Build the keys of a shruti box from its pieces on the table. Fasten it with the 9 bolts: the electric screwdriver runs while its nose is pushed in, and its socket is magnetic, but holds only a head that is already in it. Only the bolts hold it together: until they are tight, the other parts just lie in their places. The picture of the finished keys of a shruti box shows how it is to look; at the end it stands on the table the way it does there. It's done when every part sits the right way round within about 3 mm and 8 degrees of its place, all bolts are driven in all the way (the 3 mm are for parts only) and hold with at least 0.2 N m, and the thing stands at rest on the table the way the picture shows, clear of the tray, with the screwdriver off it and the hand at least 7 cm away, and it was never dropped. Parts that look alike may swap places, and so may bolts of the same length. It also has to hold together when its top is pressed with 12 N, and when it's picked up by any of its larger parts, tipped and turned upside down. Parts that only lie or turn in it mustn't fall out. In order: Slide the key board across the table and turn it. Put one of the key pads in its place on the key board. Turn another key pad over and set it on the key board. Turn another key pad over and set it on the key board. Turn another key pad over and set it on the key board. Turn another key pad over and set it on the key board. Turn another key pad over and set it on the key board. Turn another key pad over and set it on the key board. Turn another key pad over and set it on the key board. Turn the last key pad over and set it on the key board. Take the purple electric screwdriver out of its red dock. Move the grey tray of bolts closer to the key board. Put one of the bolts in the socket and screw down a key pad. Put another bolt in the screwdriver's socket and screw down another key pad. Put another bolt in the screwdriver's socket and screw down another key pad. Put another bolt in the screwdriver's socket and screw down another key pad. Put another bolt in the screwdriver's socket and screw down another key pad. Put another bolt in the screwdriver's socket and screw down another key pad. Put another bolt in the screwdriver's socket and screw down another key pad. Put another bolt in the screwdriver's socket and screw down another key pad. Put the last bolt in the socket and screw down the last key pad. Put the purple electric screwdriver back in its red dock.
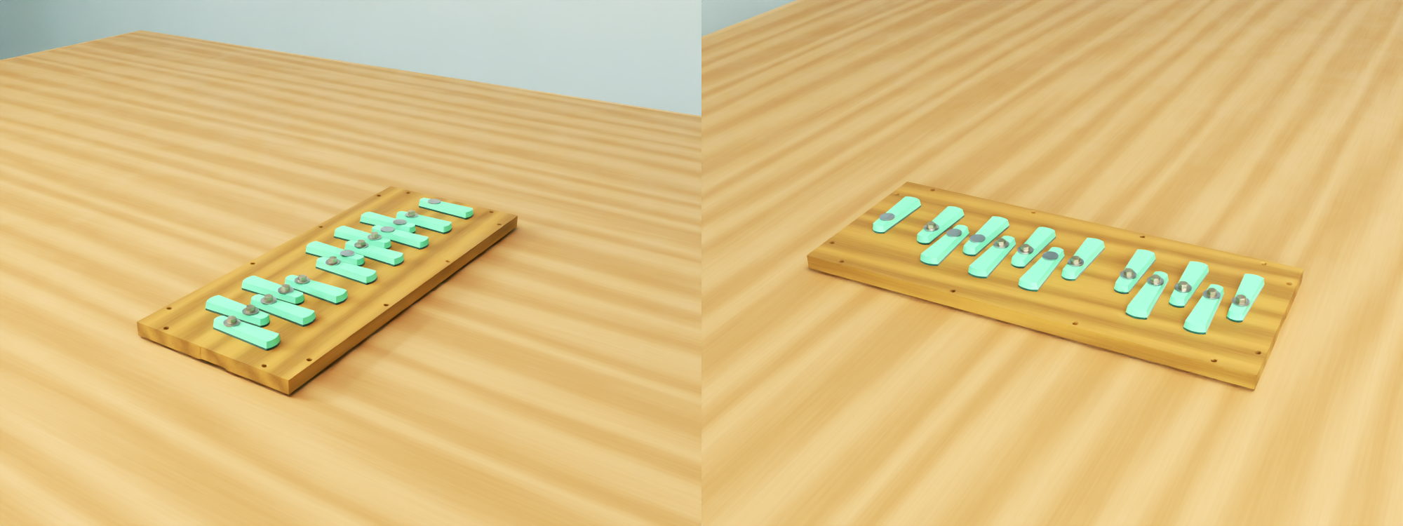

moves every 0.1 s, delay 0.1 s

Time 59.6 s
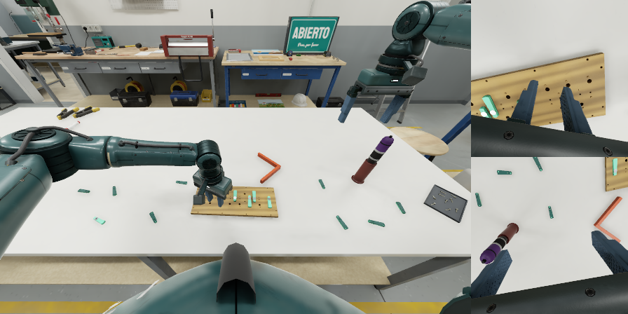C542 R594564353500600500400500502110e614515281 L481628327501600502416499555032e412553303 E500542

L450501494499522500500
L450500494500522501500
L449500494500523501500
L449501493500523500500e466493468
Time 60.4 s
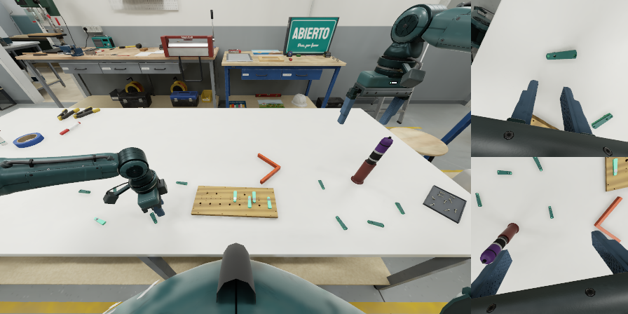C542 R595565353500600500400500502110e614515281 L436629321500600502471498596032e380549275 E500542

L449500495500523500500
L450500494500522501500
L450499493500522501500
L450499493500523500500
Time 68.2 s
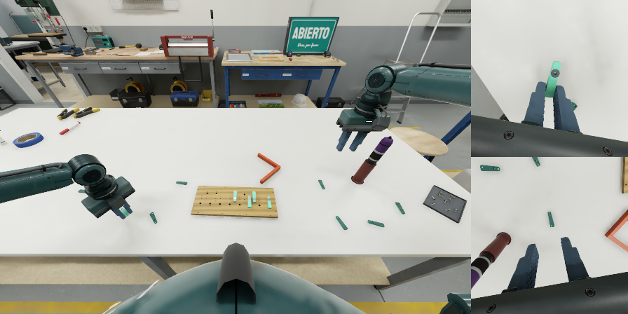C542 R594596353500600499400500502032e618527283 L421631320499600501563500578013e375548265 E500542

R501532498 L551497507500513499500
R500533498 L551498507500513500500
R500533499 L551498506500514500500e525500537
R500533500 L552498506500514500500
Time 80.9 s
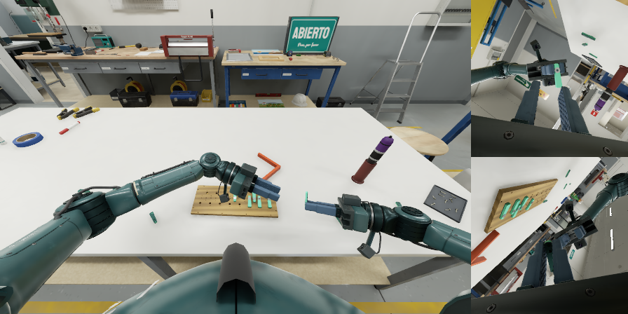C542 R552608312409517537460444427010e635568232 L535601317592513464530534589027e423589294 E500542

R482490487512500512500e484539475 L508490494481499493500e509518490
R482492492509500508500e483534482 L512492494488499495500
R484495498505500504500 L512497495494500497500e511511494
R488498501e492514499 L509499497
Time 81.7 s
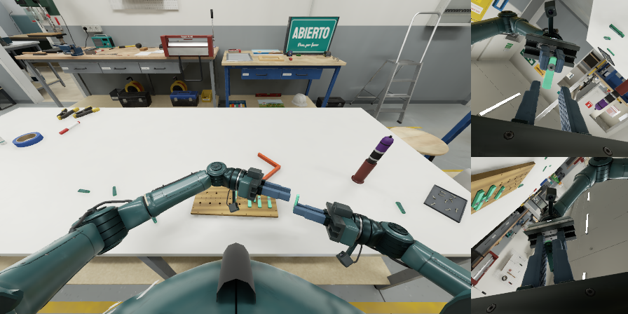C542 R543604308407500537468450420010e628584224 L540598314593498464533549581027e429596290 E500542

hold
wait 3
L501500500
L505499497
L509498494499499500500
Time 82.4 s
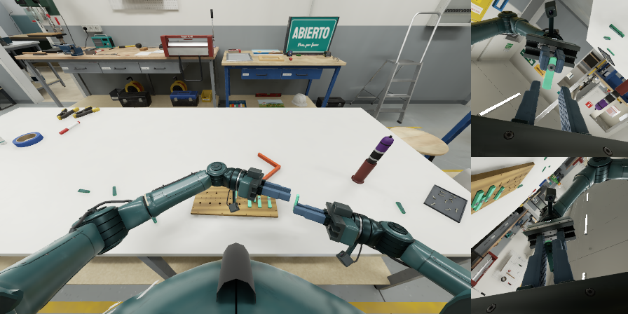C542 R543604308407500537468450419010e628584224 L542598313593498464533549581027e429596290 E500542

L511498494
L509499496
L506500498
hold
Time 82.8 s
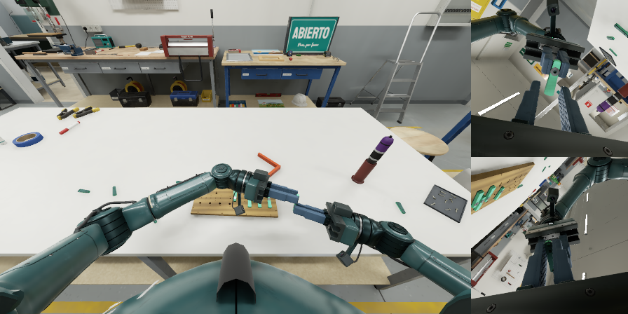C542 R543604308407500537468450419010e627584224 L545597312593498464532549581027e431597290 E500542

hold
L500500500500500501473
hold
L500500500500500500500
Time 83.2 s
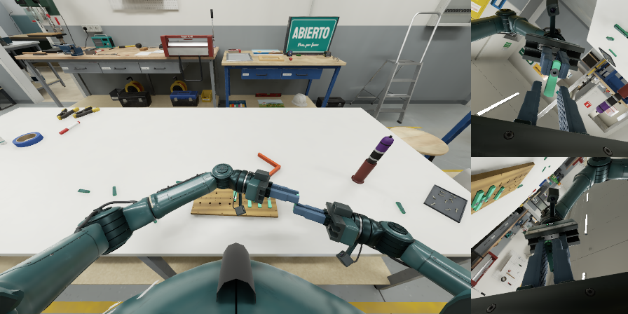C542 R543604308407500537468450419010e627584224 L545597312593499464531550581013e431596290 E500542

hold
hold
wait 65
R500500500500500500514
hold
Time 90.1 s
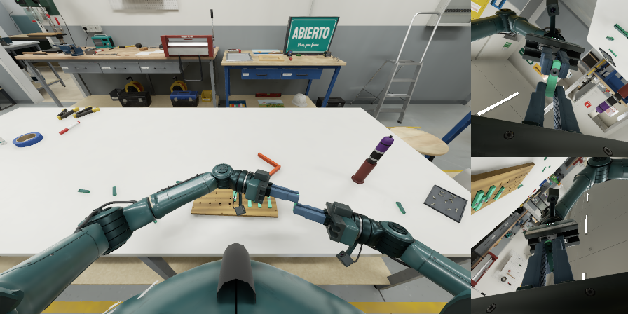C542 R543604308407500537468450419011e628584224 L545597312593498465532550581013e431596290 E500542

hold
hold
R501500500 L499500500
R504500499 L495500502
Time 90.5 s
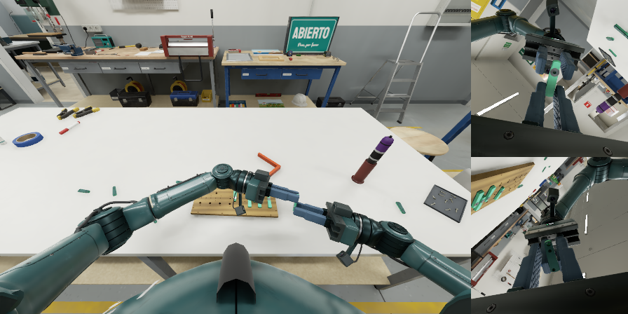C542 R543604308407500537468450419024e628583224 L545598312593498464532550581013e431596290 E500542

R508500497e499500492 L491500504
R513502497499500499500 L485502507499500503500
R515503499497500497508e502495493 L481504510497499507500
R512505510494500492500e505493505 L483508512495499514500
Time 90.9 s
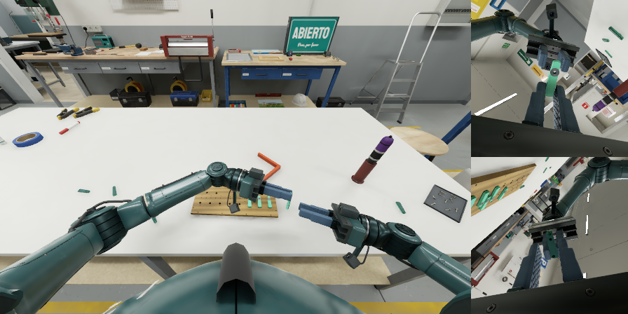C542 R549605308407503537467449421024e628582221 L539598315594502465528553580013e426594291 E500542

R506508520490501488500e508490520 L487512512493499521500
R502509528488501485500e510486532 L488515514491497525500
R500510532487501483500e508487539 L488517515490495527500
R503511533487502482500 L488516514491494528500
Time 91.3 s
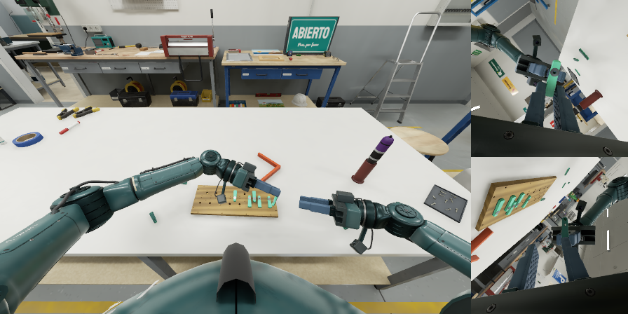C542 R550609319411529535454445430032e631577234 L534605321589531467503569572013e422581298 E500542

R507511532487503482500 L488516514492492528500e501459519
R514512526487504482500 L488516514492491527500
R521514520487504482500 L488516515493489527500
R527517515487504482500 L488516514494488527500
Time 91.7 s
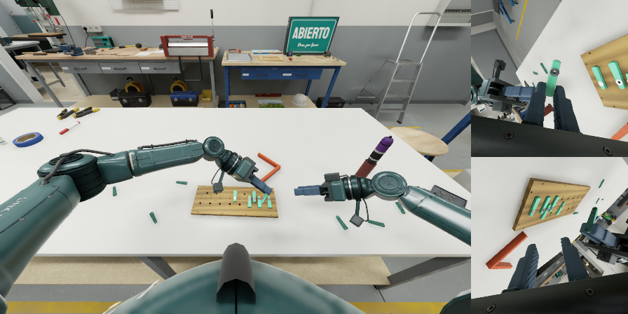C542 R557616331427562529434449445032e632573248 L528613328571565474458569560013e423564306 E500542

R530517512488504482500 L488515514495487526500e517464512
R532516510488505481500 L487515515496485526500
R532515508488505481500 L486515516497484526500
R531514500489505481500 L486515515499483525500
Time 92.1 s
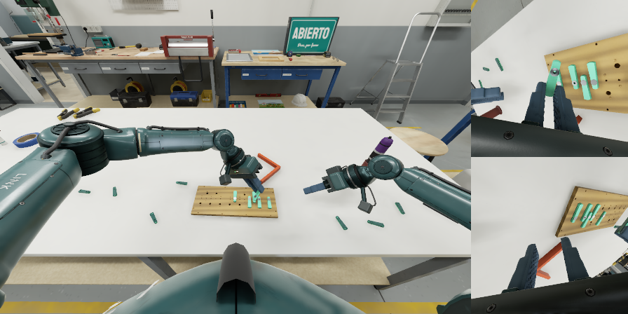C542 R570623335447582521419459457032e630573256 L523619334549585482427551545013e432551310 E500542

R530511492490505481500 L487513515500482524500
R531508483490506481500 L486512515501482523500
R531507476490506481500 L486512515503481523500e533481501
R529507474490505481500 L487513514504482521500
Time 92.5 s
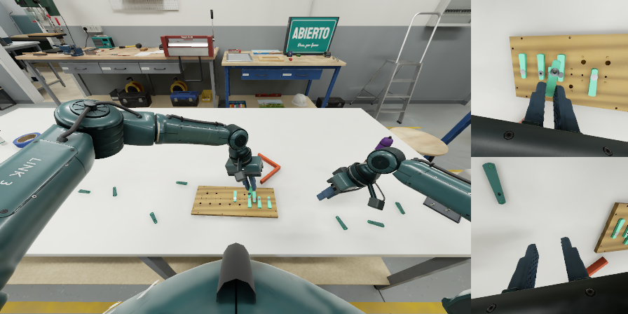C542 R583626329474596511407479470032e631568256 L517624341519598494404520521013e445541311 E500542

R527508475491505482500 L488514512505485518500
R521509480493505485500 L491517508504490512500
R515513484495504488500 L495520503502494506500
R509512491497502493500 L498518501501497503500
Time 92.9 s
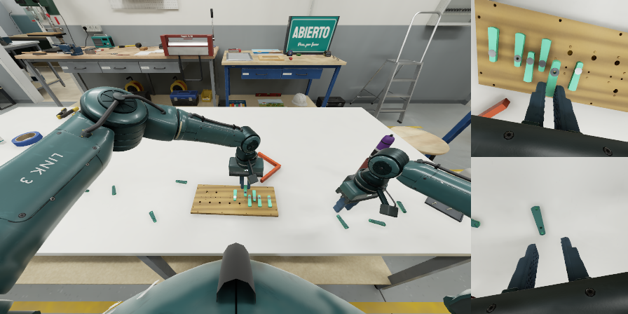C542 R593630319499600501402500479032e632567254 L513632344500600501400500504013e454541311 E500542

R504509497 L500513500
R501505499 L500506500
hold
hold
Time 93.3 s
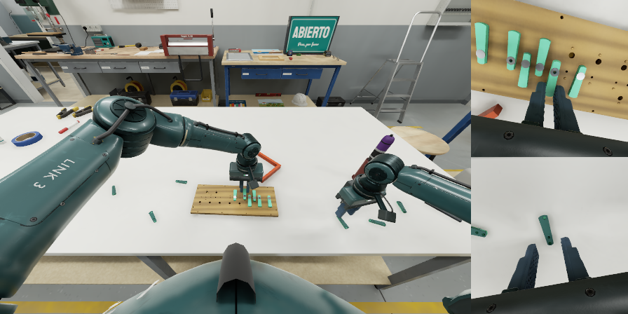C542 R594632319500600501402500479032e632567254 L513634344500600502400500504013e455543311 E500542

L500500500
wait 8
R500501500
R500503501 L500502500
R500506501499499500500 L501503501
R501511501499498500500 L501505502499501500500
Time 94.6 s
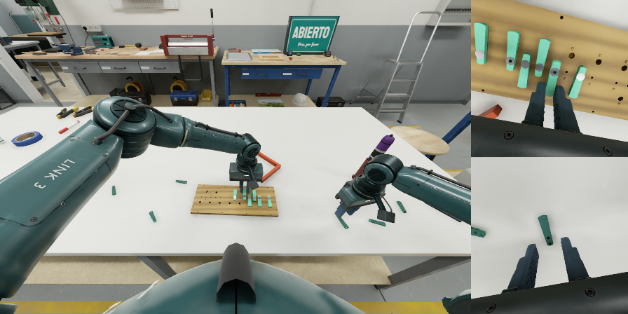C542 R594633319500600500402500478032e632568255 L513635345500600502400500504013e455544311 E500542

R501514501 L500506502
R500514501500499500500 L500506500
R499511501 L500505500
R500508501 L500503500
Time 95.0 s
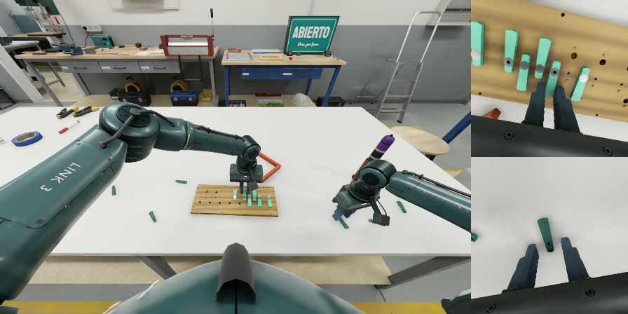C542 R594639319500600500403500476032e631570255 L513637345500600501400500505013e456546311 E500542

R500505500 L500502500
hold
hold
R500500500500500500468
hold
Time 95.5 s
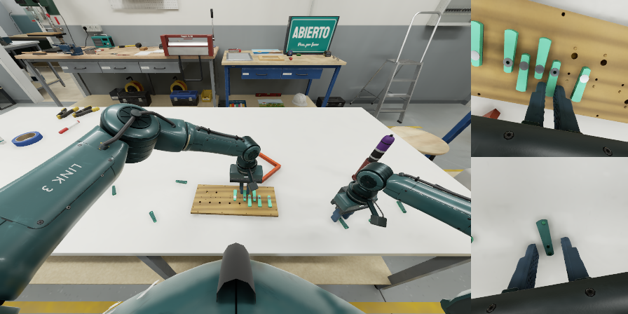C542 R594640319500600500403500476032e631571256 L513637345500600501400500505013e456546311 E500542

hold
hold
hold
hold
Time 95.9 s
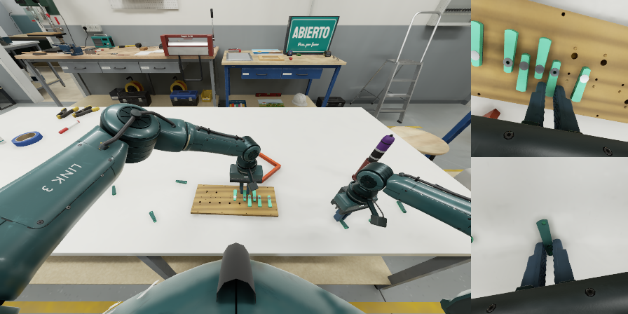C542 R594640319500600500403500476010e631571256 L513637345500600501400500505013e456546311 E500542

hold
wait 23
L500501500500500500515
L500501500500500500507
hold
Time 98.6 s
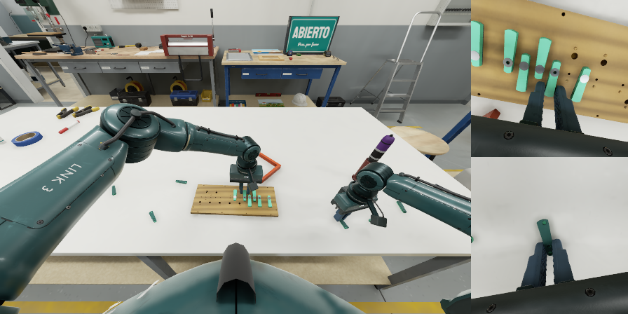C542 R594640319500600500403500476010e631571256 L513637345500600501400500505019e456546311 E500542

L501501500
hold
R500497500 L501498500
R500492500 L501493500
R499485501 L500486500
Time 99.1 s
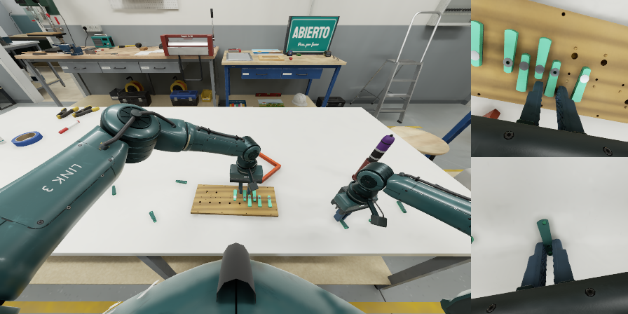C542 R594639319500600500403500476010e631570255 L513636345500600501400500505020e456546311 E500542

R497479501499501502500 L499480500501501498508
R488479503497503506500 L498479499503506495500
R477484506495506510500 L496481499505511491500e473482500
R469487509493509513500 L494485498507516487500
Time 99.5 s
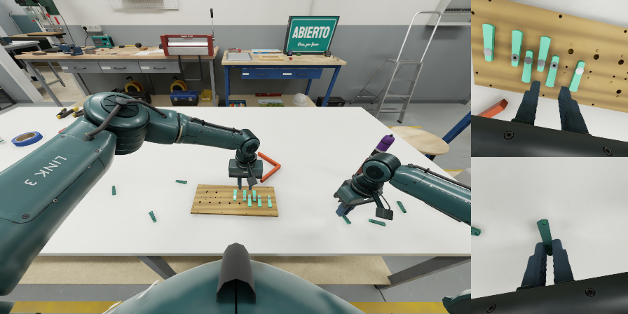C542 R589630321491600496402491481010e630570258 L512627345508600505401507514028e448538311 E500542

R464488510492511516500 L494487498509520484500
R462489511491511517500 L495487497511521483500
R461490511489510517500e484511520 L494487497513521483500e456497492
R461490511489510517500 L494488497515520484500
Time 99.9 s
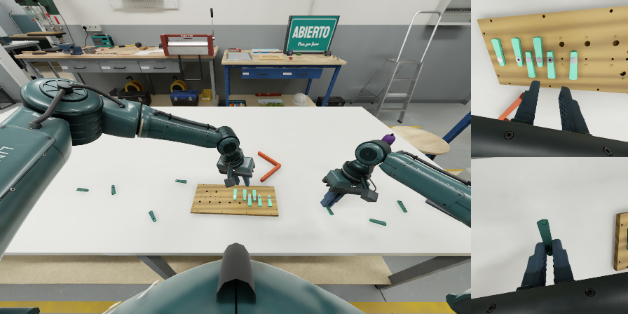C542 R572625325466593485406465501010e624576266 L510621343535592515415525547028e429536309 E500542

R460489510489510516500 L494488497517519484500
R461489509487510516500 L494487496518518485500
R462488509487509516500 L493485497519518485500
R464488510487509515500 L493486497520517486500
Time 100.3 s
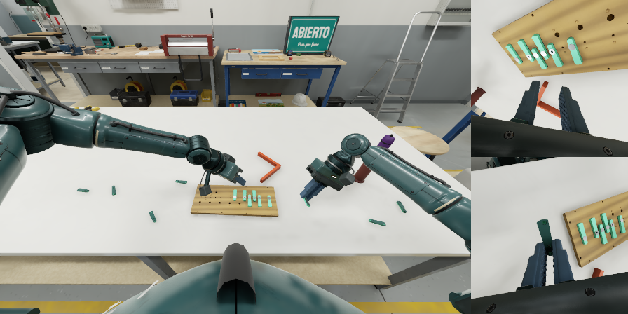C542 R557621329444580476417448520010e616582274 L507616342558578523436526572028e412539303 E500542

R464488511486508515500 L493486497521515487500
R464488511485507515500 L492486497522513487500
R463487511485507515500 L492487496524512487500
R463487511484507514500 L492486496525511487500
